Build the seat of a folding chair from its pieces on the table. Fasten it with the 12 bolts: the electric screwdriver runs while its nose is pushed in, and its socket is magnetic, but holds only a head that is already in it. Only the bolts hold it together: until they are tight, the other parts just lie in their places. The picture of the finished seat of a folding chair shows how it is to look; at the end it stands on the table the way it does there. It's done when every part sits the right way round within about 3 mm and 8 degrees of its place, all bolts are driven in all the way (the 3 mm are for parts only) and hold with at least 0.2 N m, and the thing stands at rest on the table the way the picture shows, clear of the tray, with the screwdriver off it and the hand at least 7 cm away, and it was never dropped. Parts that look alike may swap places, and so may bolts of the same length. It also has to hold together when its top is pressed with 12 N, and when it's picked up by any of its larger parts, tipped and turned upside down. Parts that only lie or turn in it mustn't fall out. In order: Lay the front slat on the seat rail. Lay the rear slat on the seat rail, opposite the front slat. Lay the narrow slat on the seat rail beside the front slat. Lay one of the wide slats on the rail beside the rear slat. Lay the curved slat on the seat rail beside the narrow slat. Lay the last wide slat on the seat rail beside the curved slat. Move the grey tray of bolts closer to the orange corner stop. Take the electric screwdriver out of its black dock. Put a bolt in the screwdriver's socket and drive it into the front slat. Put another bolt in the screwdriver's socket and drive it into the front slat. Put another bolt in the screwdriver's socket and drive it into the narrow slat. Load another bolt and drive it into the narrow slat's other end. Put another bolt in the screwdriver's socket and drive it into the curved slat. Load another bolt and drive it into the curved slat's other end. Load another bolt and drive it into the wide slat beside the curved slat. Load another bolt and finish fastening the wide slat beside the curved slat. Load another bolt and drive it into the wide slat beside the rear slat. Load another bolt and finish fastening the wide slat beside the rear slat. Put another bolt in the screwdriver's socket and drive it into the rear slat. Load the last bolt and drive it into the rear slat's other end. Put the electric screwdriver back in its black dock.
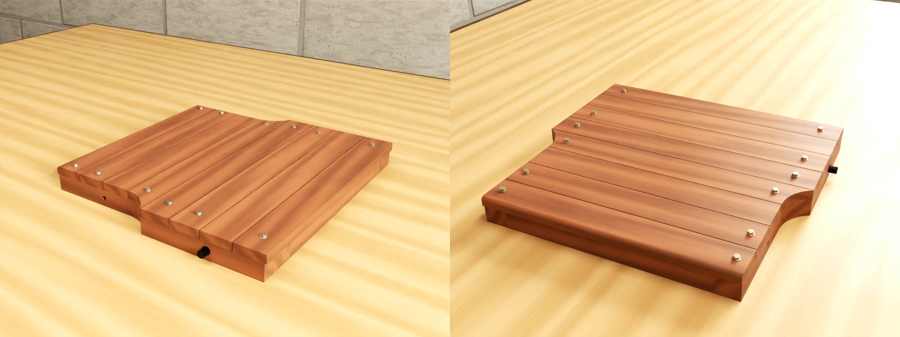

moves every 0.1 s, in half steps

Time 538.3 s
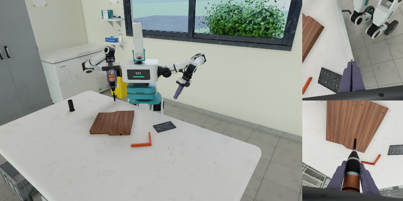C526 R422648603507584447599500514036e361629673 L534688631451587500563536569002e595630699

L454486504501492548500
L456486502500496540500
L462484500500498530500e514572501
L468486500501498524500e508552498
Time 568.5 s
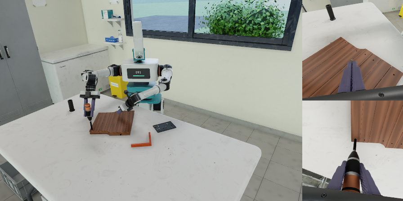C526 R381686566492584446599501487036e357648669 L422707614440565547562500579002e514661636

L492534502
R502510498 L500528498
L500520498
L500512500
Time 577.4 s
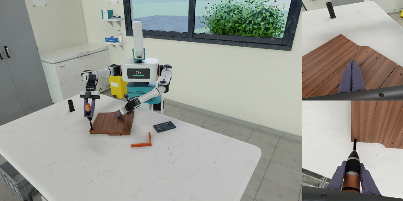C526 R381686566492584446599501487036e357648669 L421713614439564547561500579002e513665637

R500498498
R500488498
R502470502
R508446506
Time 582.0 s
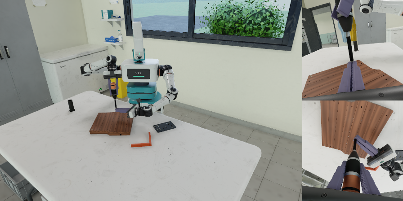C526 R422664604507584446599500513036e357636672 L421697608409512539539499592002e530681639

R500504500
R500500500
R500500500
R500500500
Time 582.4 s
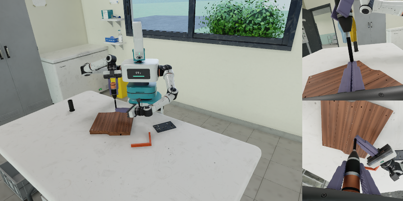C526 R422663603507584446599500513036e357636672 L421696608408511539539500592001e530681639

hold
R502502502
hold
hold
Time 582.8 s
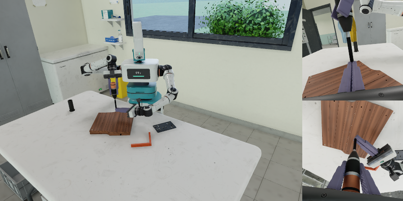C526 R422663604507584446599500513036e357636672 L421696608408511539539500592001e530681639

R500502500
hold
hold
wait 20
L500496500502500500514
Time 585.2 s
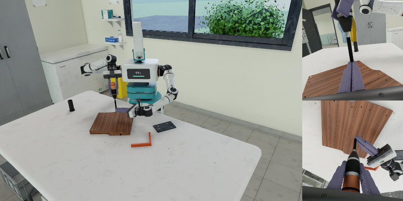C526 R422663603507584446599500513036e357636672 L421696608408511539539500592001e530681639

L500498500502500500513
hold
hold
hold
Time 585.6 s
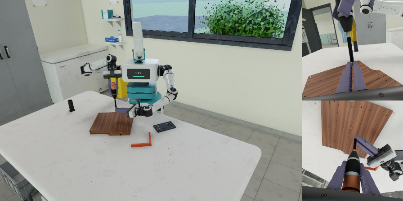C526 R422664604507584447599500513036e357636672 L421696608408511539539499592015e530681639

L500500502
hold
L506502498
L512500495
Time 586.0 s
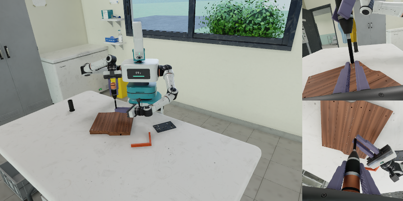C526 R422664604507584447599500513036e357636672 L421696608408511539539499592014e530681639

L527498489
L541496484502500496496
R494498506500504500500 L553498479507498488500
R481500511502510500500 L559502479513496479500
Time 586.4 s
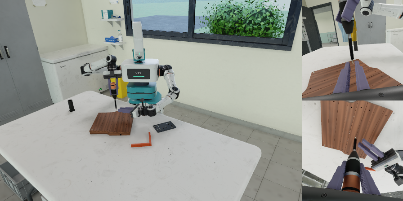C526 R422664604506584446599500512036e357636672 L429695604409514538538495592014e535679639

R461504522502520500500 L561506481522494469506
R440510533502530500500 L559508485526490461500
R422514544504540500500 L557512487526488457500
R411516551504548500500 L557512487528486455500
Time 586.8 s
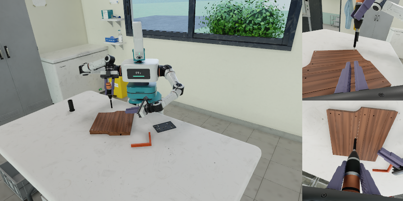C526 R409666610495585448600500490036e351637678 L442697601412531536527470591010e543671639

R405516555502552500500e461490550 L555514489528484455500
R401518557500552502500e461482558 L555514491526480455500
R409520553500548502500e465482556 L555512491524478457500
R424524544498542502500 L557512487524476457500
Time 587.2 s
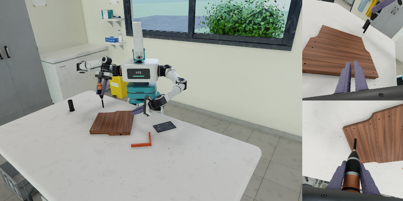C526 R389671622476585453589500454036e343634689 L454700598421552532499447585010e549661639

R442526531498532502500 L557512487524474457500
R463530520500520502500 L557512487522472457500
R481526511500510500500 L557512487520470459500
R494520506500504500500 L559512487518468461500
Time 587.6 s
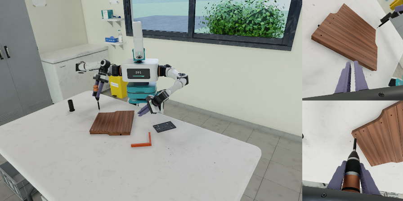C526 R380677627467584457580500439036e339637694 L467703595434570528464439570010e551652640

R500510502 L559512485516466461500
L559510487514464461500
L561508487512464461500e504456508
L563508485510462462500
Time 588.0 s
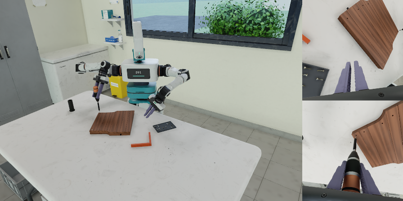C526 R380679627467584457579500439036e339638694 L480705592451584521431447550010e553644642

L561508485510460464500
L561510485508458464500
L561508485504458464500
L561508485502456466500
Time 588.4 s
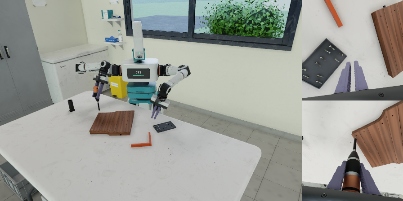C526 R380679627467584457579500439036e339638694 L493707589469594513408467521010e554637644

L561508485500456468500
L561506485498456468500e491468510
Re500496504 L555504487496458470500
L549502487493462474500e500490504
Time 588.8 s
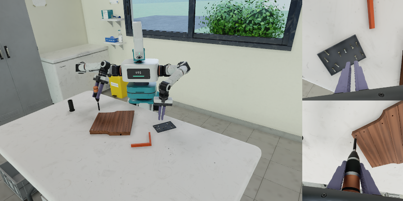C526 R379679627467584457579500439036e339638694 L506709586489599505401490489010e553630646

L539504488495470482500
L528504491497480488500
L516500497498488492500
L504498500
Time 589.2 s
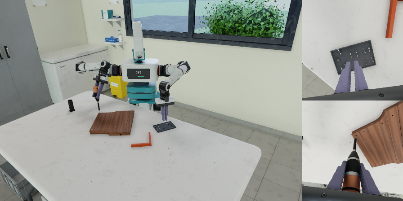C526 R380679627467584457579500439036e339637694 L512709584499600501404500473010e553630646

hold
R500498500
hold
L500500500
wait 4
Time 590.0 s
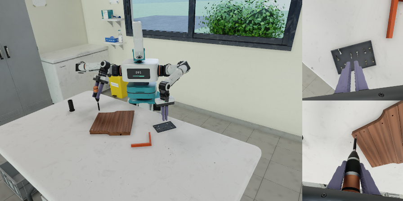C526 R379679627467584457579500439036e339637694 L512709584500600501404500472010e553630646

hold
hold
hold
hold
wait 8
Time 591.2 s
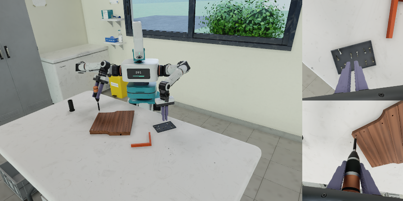C526 R379679627467584457579500439036e339637694 L512709584500600501404500472010e553630646

hold
hold
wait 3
R502500500 L500508498
R502504500 L502520496
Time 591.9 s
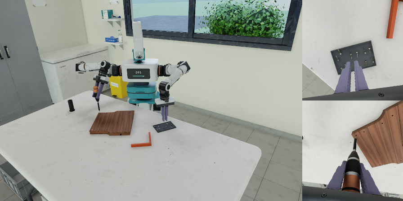C526 R380679627467584457579500439036e339637694 L512710584500600501404500472010e553630646

R502508502 L504534494
R502508502 L504544492e507532490
R502508502 L504542492498500500500
R502508500 L502532496
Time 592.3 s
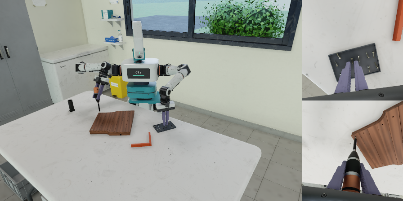C526 R380681627467584457579500439036e339637694 L514719582500600501404500472010e553636644

R502508502 L500522500
R502506502 L500516500
L502512500
L502508500
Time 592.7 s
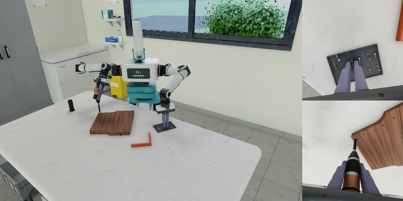C526 R380683627467584457579500439036e339638694 L514722582500600501404500472010e554637644

L500504502
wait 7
L500502500
hold
hold
hold
hold
hold
hold
L500502500500500500496
R500500500
R500504500
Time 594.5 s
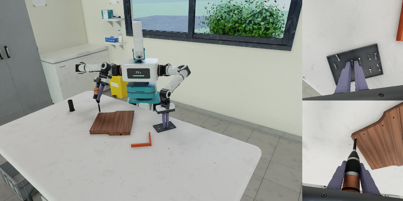C526 R380683627467584457579500439036e339638694 L514722582500600500404500472010e554638644

R500506500
R500506498
R500506498
R500506498
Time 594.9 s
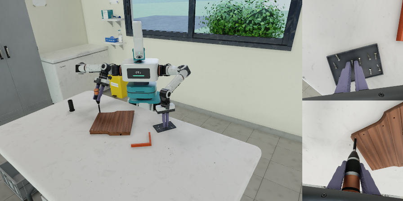C526 R380684627467584457579500439036e338639694 L514722582500600500404500472008e554638644

R500508500
R500510500 L498502500500500502497
hold
hold
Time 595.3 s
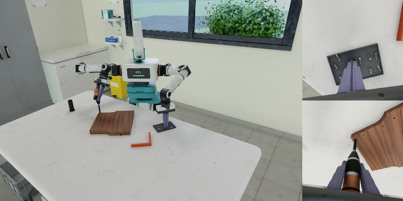C526 R380684627467584457579500439036e339639693 L514722583500600500404500472002e554638644

R500508502
hold
L498496498
R498508500 L498486498
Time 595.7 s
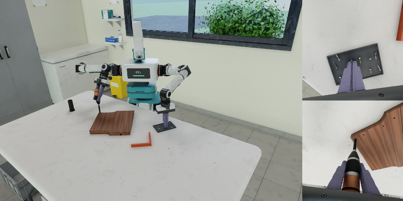C526 R380685627467584456579500439036e338639694 L514722583499600500404499472002e554638644

L500460498
L502438498
L500436498
R502506500 L500446500
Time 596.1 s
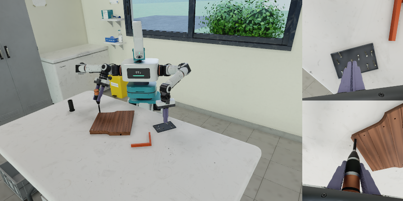C526 R380685628467584458579500439036e338639694 L514711582499600500404499472002e554633645

L500468500502500498500
hold
L500502500
hold
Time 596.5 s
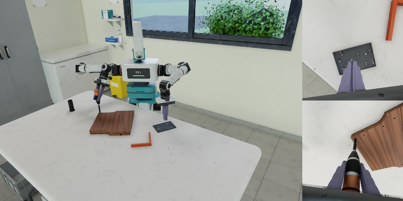C526 R380685627467584457579500439036e338639694 L514707582500600501404500472002e553632645

hold
hold
hold
hold
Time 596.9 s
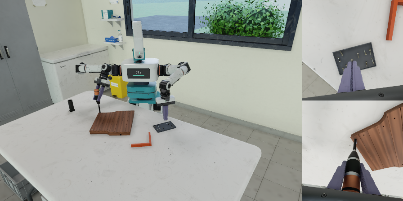C526 R380685627467584457579500439036e338639694 L514707582500600501404500472002e553632645

hold
hold
hold
hold
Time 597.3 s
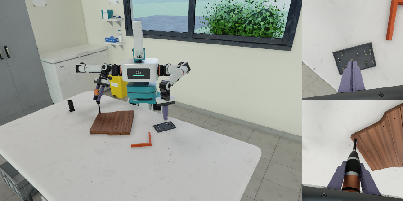C526 R380685627467584457579500439036e338639694 L514707582500600501404500472002e553632645

hold
hold
hold
L498500500
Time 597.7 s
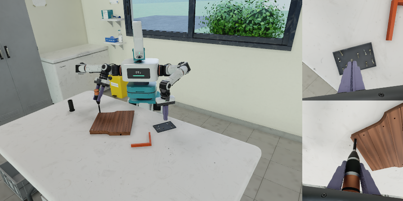C526 R380685627467584457579500439036e338639694 L514707582500600501404500472002e553632645

L488500503500506504500
R500508500 L476500507500514506500
L459500510499526510500
R500508500 L441498513499536516500
